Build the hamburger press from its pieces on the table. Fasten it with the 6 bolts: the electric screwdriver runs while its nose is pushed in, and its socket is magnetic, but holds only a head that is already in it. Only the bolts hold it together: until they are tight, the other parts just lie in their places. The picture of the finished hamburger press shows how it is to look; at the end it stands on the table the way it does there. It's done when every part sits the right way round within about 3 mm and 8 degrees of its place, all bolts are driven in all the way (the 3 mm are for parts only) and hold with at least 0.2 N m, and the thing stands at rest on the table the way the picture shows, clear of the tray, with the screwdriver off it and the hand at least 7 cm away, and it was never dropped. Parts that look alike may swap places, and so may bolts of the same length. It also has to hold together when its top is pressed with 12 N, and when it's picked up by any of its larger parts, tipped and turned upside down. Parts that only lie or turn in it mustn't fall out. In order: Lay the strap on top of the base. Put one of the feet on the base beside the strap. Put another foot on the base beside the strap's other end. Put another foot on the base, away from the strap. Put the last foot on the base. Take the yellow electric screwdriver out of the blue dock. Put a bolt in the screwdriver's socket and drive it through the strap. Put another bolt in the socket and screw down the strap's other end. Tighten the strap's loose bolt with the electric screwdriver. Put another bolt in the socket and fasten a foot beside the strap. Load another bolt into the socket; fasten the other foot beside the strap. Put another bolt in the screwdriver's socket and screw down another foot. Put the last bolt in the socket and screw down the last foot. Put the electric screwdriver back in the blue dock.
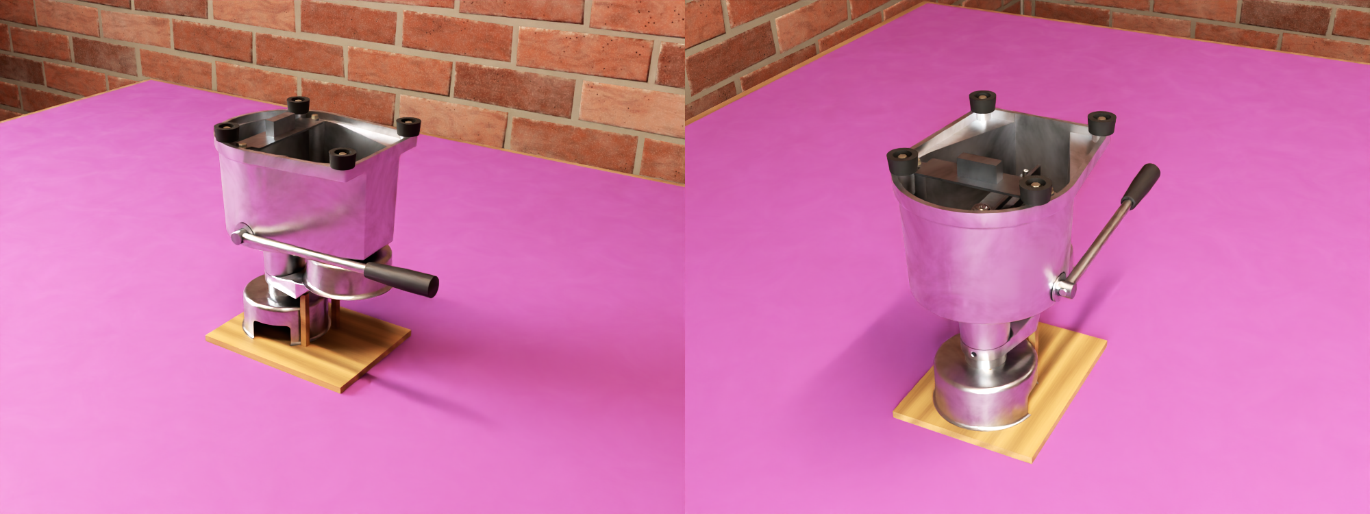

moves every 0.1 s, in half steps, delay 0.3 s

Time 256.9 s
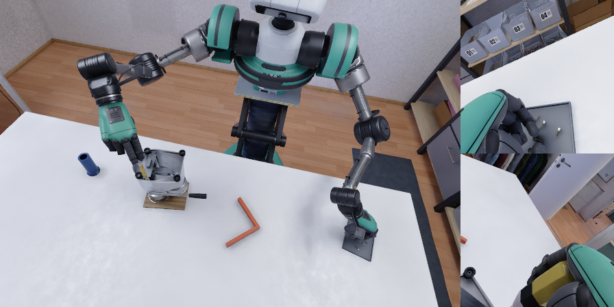C553 R446633350505599487543486411026t515523624i524565625m506564625r490543556l478542551e434636445 L618705321498598481400499505001t518465606i518441608m507457574r490460566l479461560e639660404

hold
hold
hold
hold
hold
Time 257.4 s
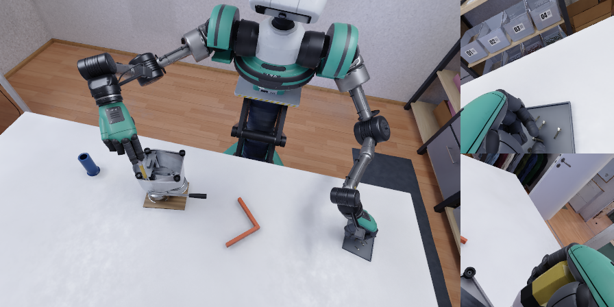C553 R446633350505599487543486411026t515523624i524565625m506564625r490543556l478542551e434636445 L618705321498598481400499505001t518465606i518441608m507457574r490460566l479461560e639660404

R499500502
R499504502
R499508502
R500510500
hold
R500508500
R500508500
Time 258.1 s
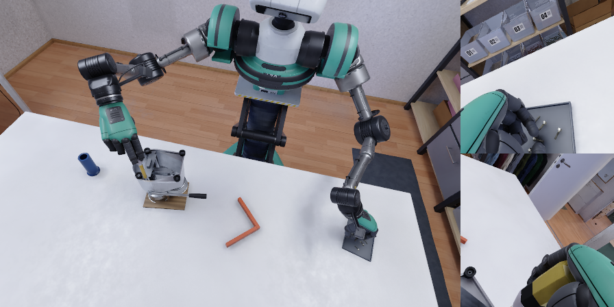C553 R446633350505599487543486411026t515524624i524565625m506564625r490543556l478542551e434636445 L618705321498598481400499505001t518465606i518441608m507457574r490460566l479461560e639660404

hold
R498510499
Rt503528491
Rt506528491
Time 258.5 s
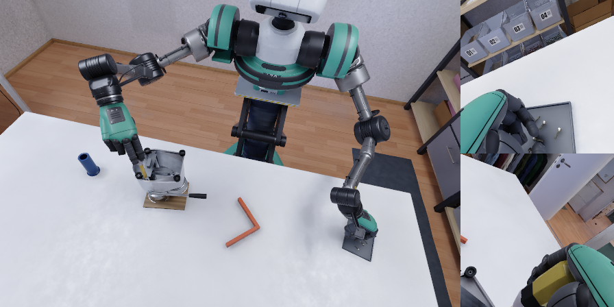C553 R446634350505599487543486411026t515524624i524565625m506564625r490543556l478542551e434636446 L618705321498598481400499505001t518465606i518441608m507457574r490460566l479461560e639660404

Rt507528491
hold
hold
hold
